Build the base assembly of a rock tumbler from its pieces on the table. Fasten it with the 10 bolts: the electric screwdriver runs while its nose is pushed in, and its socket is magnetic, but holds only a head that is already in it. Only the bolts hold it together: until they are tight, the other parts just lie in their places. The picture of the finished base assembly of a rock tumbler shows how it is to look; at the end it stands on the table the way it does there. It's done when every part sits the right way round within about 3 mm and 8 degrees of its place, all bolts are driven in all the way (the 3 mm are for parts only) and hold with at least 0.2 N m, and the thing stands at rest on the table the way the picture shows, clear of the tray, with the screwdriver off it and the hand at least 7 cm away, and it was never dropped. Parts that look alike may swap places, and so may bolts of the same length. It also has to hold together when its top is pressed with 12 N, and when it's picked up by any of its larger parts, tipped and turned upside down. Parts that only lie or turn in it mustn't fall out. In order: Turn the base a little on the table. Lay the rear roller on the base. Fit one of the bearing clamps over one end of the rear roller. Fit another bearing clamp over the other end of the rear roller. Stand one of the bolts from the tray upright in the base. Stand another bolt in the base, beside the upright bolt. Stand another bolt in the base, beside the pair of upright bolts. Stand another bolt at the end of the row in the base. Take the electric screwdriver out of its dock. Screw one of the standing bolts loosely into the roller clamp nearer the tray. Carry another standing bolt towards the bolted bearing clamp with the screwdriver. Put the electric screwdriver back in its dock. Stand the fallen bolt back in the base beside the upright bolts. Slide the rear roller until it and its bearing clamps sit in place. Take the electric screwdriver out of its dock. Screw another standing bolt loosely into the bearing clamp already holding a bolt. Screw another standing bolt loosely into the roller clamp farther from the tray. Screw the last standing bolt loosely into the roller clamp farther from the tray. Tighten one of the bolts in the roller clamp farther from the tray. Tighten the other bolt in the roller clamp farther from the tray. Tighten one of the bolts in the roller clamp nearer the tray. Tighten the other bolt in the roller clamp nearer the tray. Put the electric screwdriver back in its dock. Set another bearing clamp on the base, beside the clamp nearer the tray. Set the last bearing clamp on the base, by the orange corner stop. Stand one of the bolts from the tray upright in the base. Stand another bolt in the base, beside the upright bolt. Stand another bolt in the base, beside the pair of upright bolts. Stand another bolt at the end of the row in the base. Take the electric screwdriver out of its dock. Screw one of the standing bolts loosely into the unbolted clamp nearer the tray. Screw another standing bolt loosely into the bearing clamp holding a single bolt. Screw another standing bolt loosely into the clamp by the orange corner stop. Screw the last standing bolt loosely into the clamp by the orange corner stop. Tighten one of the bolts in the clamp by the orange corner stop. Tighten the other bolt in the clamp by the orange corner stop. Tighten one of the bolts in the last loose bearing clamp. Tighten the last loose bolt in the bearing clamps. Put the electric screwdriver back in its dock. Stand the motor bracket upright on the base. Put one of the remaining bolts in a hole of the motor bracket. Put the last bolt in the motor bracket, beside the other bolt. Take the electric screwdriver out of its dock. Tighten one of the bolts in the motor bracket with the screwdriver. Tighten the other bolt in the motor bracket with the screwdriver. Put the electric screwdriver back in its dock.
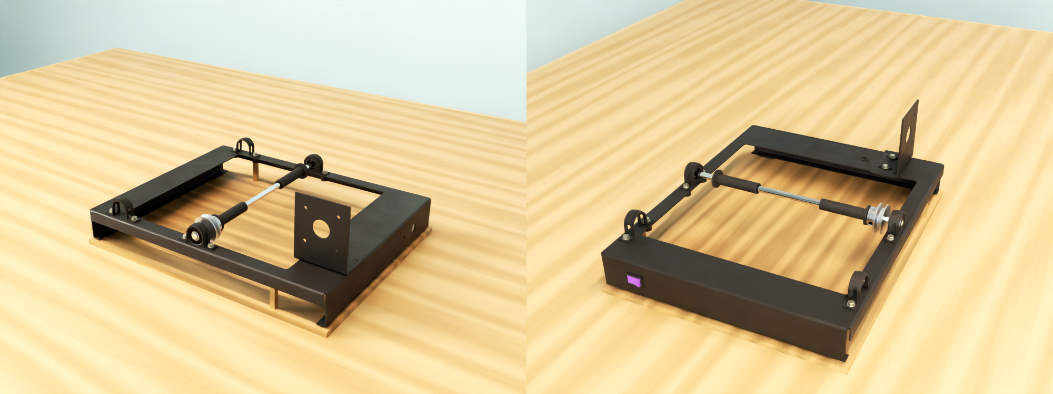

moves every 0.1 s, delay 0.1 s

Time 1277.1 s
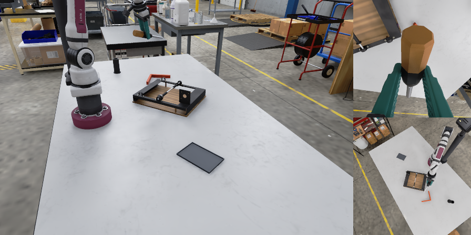C532 R462571563513594532434484573030

R520502477488489490500
R520503476487489490500
R520503476487489491500
R520503475486489492500
R520503475485489492500
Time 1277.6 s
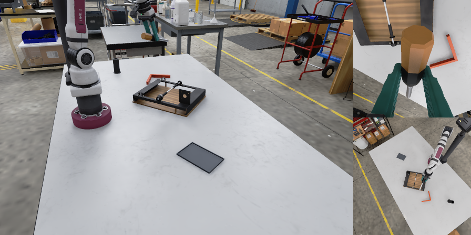C532 R473572551525595516420511559030

R521503476485489493500
R521504477485489494500
R521505478485489495500
R520507479484489496500
R520507478483490496500
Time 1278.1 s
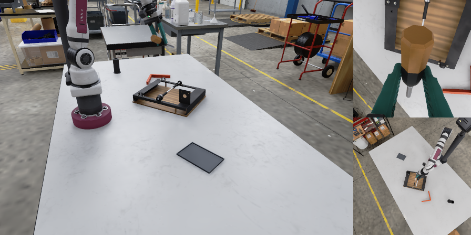C532 R484574538535594498413534536030

R520507478483490497500
R519506479484490498500
R518507479483490499500
R518507478483490499500
R518508478483490500500
